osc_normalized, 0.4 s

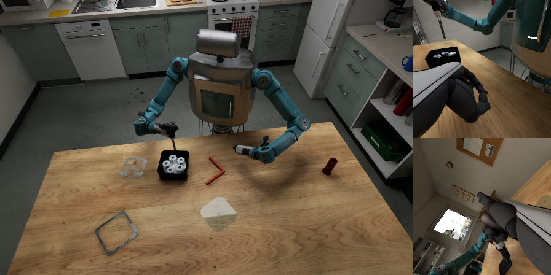R 455 -92 1095, -62 72 31, 73 68 -10, 0, tips 67 95 79, 21 31 70, 5 32 62. L 329 198 838, -59 -20 -78, -24 97 -7, 0, tips 18 -41 106, 19 -53 108, 7 -45 62. Base. Camera 1193 313 1902, -63 -23 -75, -32 95 -3

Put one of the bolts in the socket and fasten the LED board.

[0.000, 0.000, 0.000, 0.000, 0.000, 0.000, 1.00, 0.000, 0.000, 0.000, 0.000, 0.000, 0.000, 0.000, 0.000, 0.000, 0.129, -0.233, 0.085, -0.122, 0.349, 0.329, 1.00, 0.000, 0.000, 0.000, 0.000, 0.000, 0.000, 0.000, 0.000, 0.000, 0.000, 0.000, 0.000]
